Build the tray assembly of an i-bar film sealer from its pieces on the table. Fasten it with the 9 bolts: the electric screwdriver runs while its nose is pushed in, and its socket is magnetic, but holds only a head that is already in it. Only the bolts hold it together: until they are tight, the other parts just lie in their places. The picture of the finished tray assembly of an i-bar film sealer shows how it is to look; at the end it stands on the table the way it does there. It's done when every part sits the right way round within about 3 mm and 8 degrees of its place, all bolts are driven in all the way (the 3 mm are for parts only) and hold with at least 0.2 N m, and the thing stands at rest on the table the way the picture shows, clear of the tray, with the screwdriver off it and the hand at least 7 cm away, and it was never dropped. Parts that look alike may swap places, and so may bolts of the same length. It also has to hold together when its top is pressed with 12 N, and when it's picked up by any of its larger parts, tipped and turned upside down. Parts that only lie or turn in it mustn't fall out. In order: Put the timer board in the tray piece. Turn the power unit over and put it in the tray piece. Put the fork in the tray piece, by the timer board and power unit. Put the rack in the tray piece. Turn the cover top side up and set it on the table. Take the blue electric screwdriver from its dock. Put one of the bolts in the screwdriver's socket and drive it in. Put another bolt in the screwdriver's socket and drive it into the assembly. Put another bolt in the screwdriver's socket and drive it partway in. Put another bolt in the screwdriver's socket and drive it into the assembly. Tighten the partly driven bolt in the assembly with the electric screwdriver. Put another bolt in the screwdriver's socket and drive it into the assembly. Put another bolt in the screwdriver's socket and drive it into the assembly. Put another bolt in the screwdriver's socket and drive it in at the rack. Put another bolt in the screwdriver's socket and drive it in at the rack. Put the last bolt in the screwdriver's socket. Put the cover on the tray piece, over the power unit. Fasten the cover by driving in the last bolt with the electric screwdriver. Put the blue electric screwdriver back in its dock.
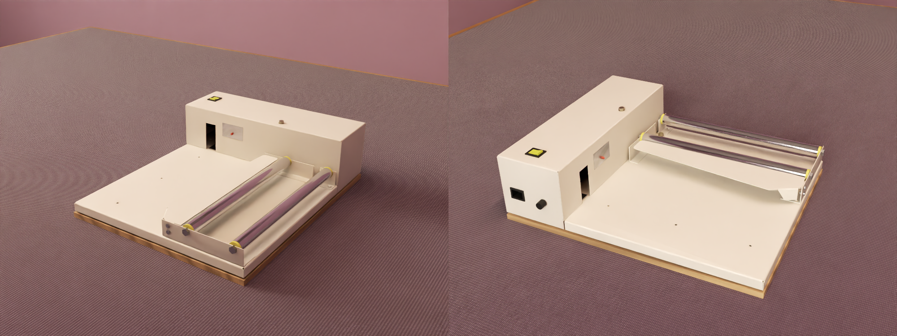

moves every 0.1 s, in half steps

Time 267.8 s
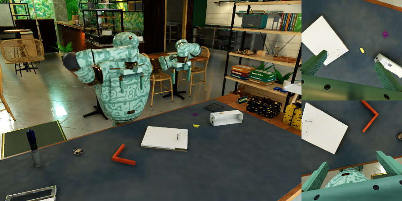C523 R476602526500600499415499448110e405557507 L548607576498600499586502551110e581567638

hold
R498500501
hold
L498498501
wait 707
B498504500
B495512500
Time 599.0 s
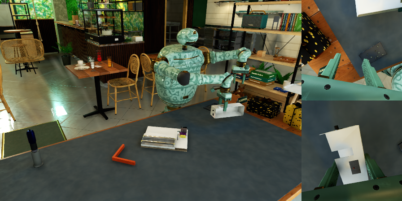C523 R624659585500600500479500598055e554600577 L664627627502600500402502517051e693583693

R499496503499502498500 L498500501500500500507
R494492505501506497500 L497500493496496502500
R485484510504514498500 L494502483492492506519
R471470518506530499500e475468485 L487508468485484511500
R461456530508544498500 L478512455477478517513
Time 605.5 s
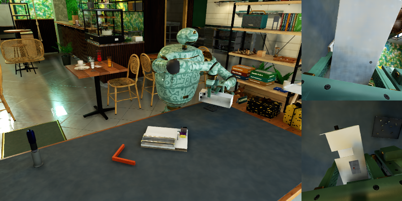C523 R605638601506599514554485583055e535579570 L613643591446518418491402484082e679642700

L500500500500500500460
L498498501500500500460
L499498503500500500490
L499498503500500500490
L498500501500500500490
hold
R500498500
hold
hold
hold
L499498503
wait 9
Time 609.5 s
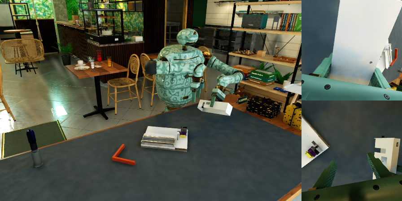C523 R572637575503600504554495584071e502580568 L610659581468581451430445455070e679623665

R433528448493500503500 L497528484535518461500
R442522457493500503500 L497524484534520464500
R456518468 L498524486535522466500
R471512481496500502500 L497524484535522468500
R484506490 L495526485534518473500
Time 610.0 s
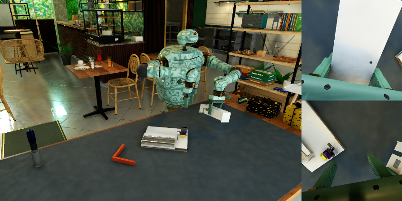C523 R560642566501600500554500584071e489585570 L609667577491598485409485460070e663611644

L495526489529516477500
R498498501 L497528493521514483500
L497530495513508489500
L498532496507504492500
L500532500503502496500e479514501
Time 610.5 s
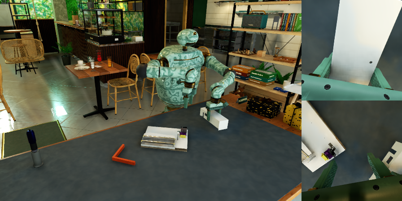C523 R559642566500600500554500584071e489585570 L609676575502600501406502467070e649611636

L499526503
L499514503
L501508502
L502502499
hold
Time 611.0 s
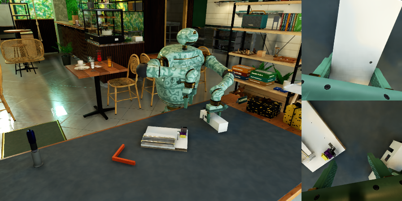C523 R559643566500600500554500584071e489585570 L609680575502600501406502467070e647613636

hold
hold
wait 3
L501500502
L500504500
L498506501
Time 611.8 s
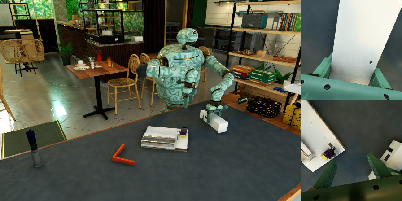C523 R559642566500600500554500584071e489585570 L609680575502600501406502467070e647614636

L498504501
L498502501
L498502501
L500502500
L500504500
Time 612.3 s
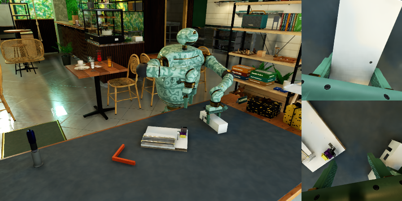C523 R559642566501600500554500584071e489585570 L608681575502600501406502467070e646615636

hold
L500500500
hold
hold
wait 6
L501498502500500500514
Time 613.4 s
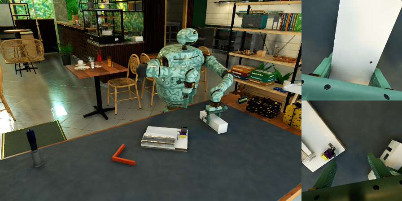C523 R559642566501600500554500584071e489585570 L608682575502600501406502467070e646615636

L500498500500500500508
L500498500
L499496503
L499490503
L501476502
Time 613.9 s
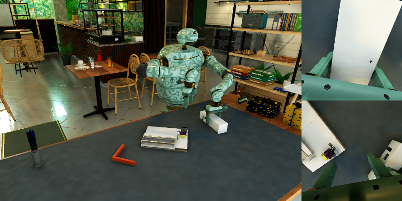C523 R559642566500600500554500584071e489585570 L609681575502600501406502467078e647614636

L501462502500500500504
L501444502
L500430500
L501428497
L499436498
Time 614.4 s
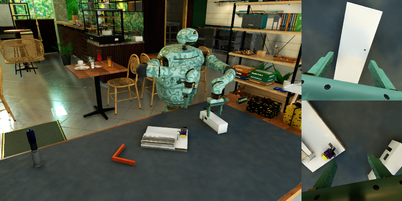C523 R559642566500600500554500584071e489585570 L609666575502600501406502467082e649606636

L498454501
L497470504500500500504
L499486503
hold
hold
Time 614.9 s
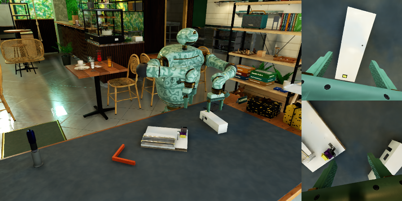C523 R559642566500600500554500584071e489585570 L609659575502600501406502467086e650601635

hold
hold
L499500503500500500503
hold
hold
L500498500500500500494
